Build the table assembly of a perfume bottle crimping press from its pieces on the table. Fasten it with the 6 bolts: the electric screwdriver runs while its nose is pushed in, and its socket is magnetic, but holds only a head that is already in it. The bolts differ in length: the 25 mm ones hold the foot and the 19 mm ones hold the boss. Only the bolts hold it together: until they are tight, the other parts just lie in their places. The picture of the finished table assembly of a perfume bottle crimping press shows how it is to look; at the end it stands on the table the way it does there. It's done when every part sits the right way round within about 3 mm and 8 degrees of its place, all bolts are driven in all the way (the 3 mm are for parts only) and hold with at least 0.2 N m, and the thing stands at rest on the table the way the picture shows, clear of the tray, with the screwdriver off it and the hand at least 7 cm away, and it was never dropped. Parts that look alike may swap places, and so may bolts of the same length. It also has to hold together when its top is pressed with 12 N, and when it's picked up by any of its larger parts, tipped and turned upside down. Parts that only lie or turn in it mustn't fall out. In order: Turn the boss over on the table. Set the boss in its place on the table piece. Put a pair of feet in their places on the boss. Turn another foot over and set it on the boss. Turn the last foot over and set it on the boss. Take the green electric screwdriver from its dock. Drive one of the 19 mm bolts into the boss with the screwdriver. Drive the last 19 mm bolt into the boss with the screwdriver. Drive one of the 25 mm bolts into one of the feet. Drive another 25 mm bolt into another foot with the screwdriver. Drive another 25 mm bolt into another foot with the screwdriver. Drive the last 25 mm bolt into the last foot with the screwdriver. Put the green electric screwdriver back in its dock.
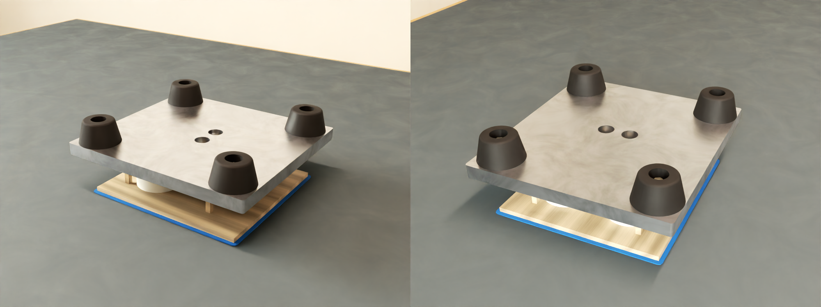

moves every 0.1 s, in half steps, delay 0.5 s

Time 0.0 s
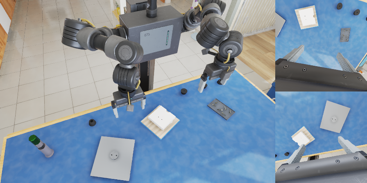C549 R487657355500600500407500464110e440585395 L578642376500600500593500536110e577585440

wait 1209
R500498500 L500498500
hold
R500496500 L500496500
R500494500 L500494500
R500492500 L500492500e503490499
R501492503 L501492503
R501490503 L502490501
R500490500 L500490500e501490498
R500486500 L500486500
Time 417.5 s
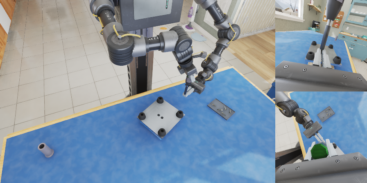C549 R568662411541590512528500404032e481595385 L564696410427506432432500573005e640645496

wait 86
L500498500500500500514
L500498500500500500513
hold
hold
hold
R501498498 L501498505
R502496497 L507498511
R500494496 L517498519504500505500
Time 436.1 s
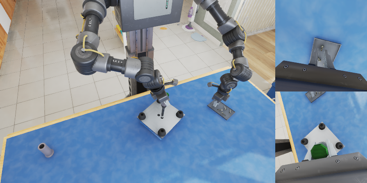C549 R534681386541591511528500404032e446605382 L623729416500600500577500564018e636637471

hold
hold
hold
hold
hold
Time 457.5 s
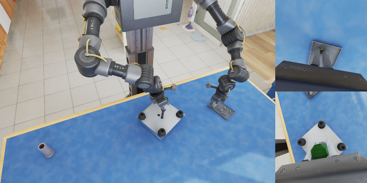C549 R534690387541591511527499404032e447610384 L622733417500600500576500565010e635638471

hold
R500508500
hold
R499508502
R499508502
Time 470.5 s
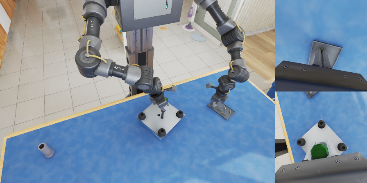C549 R534692387541591511528500404032e447611384 L622733417500600500576500565004e635638471

R501442503e498462487 L482456499490538506500
R502430504 L473466498483556509500
R506424506 L468476495477572512500
R516428516 L465484493473584510500
R528432528 L461484491470588508500
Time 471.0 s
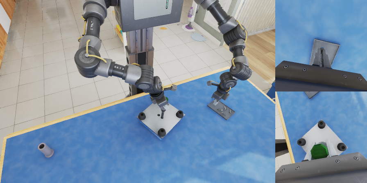C549 R534688387541591512528500404032e447609384 L621725417499600498581502559004e639635472

R547438539 L457484491465590505500e524486535
R562442548 L458484492461588503500
R572446556 L460484493458586501500
R575448558e580466505 L458484492454586496500
R575448555 L458482492451584493500
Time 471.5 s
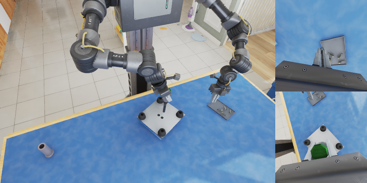C549 R537671390541591511527500404032e449599381 L613719415485598484599515498004e646632480

R572446551 L457482494448580490500
R563450546 L458480497445578487500
R554460538 L459480499442576485500
R540472528499500497500 L460482498439572481500
R522482518 L459484495434570478500
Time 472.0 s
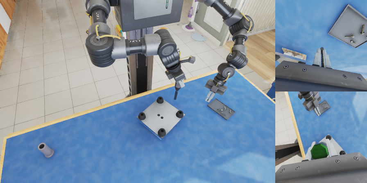C549 R555657403541591511528500404032e468591381 L602715413467588467569499427004e650630488

R507490508 L459482495433566475500
R501494503 L459478495430564473500
L459478495429558471500e499506509
L458480497428554470500
L459478495424552468500
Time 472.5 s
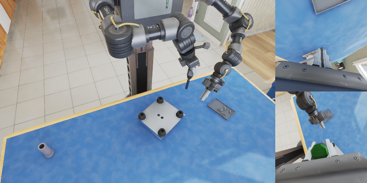C549 R568649411541590511527499404032e482586384 L592710412451573452509450414004e652630495

L461480496423548465500
L461478496422542464500
L460478498420538463500
L460478498419534460500
L460478498419530460500
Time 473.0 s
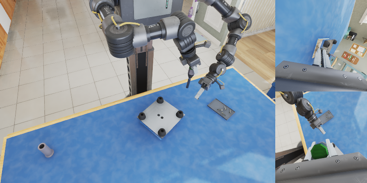C549 R568648411542590511528499404032e482586384 L582705411439553441458415468004e651633497

L462480499417524459500
R499500502 L463482497417520459500
R499504502 L467484497424516463500
R497510501 L473486498437512468500e480520484
R497516501 L481490501455508478500
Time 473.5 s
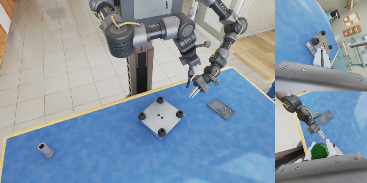C549 R568648411542590511528499404032e482586384 L572700410431529434434438542004e647638497

R497520501 L488492500471504486500
R497524501 L495496501
R498524503 L497498501496500500500
R498518503
R499510502 L498500499500500500500
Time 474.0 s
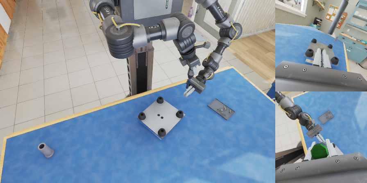C549 R568650411542590511528499404032e482587384 L564696410427508432431494572004e641644495

L500498500
hold
hold
hold
hold
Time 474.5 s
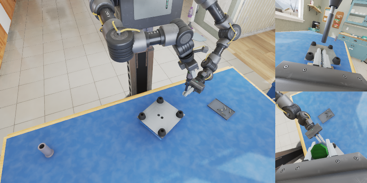C549 R568656412542590511528499404032e482591385 L564695410427506432432500573004e641644495

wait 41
R497504501e500496500
R496510502
R498514503
R499514502
R500510500
R498506499
R498504499
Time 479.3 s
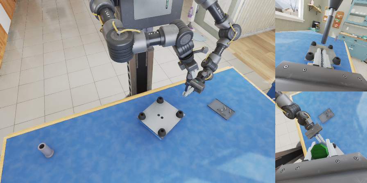C549 R567657412541590511528499404032e481591385 L564695410427506432432500573004e641644495

R498504499
R496508500
R496510500
R497512498
R498512499
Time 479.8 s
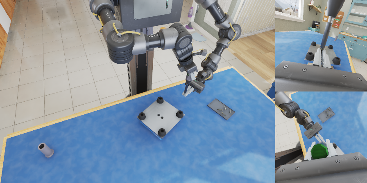C549 R567660412542590511528499404032e481593385 L564695410427506432432500573004e640644495

hold
R498506499499502502500
hold
hold
hold
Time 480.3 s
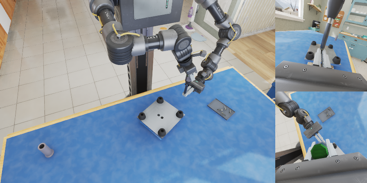C549 R567661412542590512528500404032e481594385 L564696410427507432432500573004e640644495

hold
R497500501
R497498501
hold
hold
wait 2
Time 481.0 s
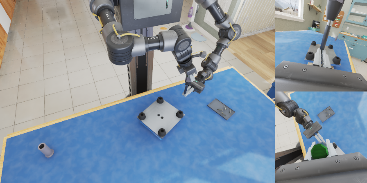C549 R567662411542590512527500404032e481595385 L564695410427507432432500573004e640644494

hold
hold
hold
hold
hold
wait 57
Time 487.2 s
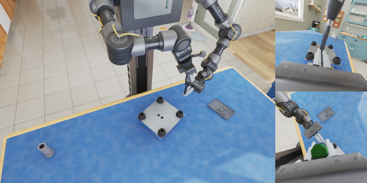C549 R567661412542590511527500404032e481594385 L564695410427507432432500573004e640644494

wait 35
L500498500499500502513
hold
hold
L498498503500500500500
hold
R501498498 L503496506
R501496498 L509496512
R498494496 L521496519506500501500
R490494494 L533502524517498503503
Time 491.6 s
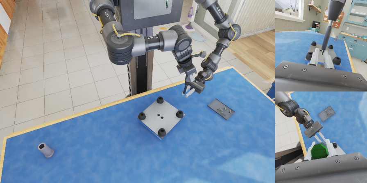C549 R567661412541591512527501404032e481594385 L564695410427506432431500573016e640644495

R477494489 L547510518534496506503
R459500479 L557518510549492507503
R437510466 L563524499566486510495
R419518453 L562528492578480513500
R407524446e399510483 L565532491584474511500
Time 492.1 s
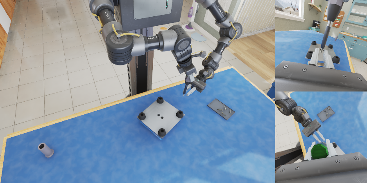C549 R566661411541591511527499404032e480594385 L569695413428511432431493572019e644641497

R405526445 L564532493583468509500
R407528449 L567530492580462505500
R415532455 L569528493579456504500
R434538466 L571526493575450502500e509464452
R453546477 L572526491573446498500
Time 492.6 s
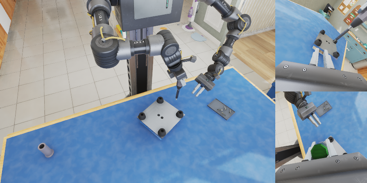C549 R550664402541590511527500404032e462596381 L583701412435542437425453547015e653630498

R476550486 L572526491568442495500
R491552492 L571526493563438490500
R499544497 L569528496561434487500
R503534499 L569530496557432482500
R502524501e506508501 L567528497550432478500
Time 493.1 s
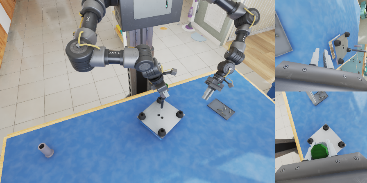C549 R530674392541590511527500404032e442601382 L601709410455578456422442477015e656621488

R499514502 L565528496544434477500
L552534498533446480500
L537544500523460484500
L522548501516476488500
L511546502508488493500
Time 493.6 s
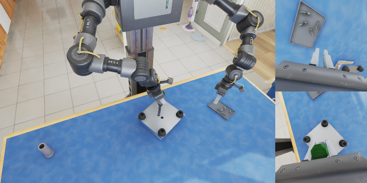C549 R530685391541591511527500404032e442607383 L619716409485597484450478416015e649619471

L502536504
L498526503
L499512502
L498504499
R500498500
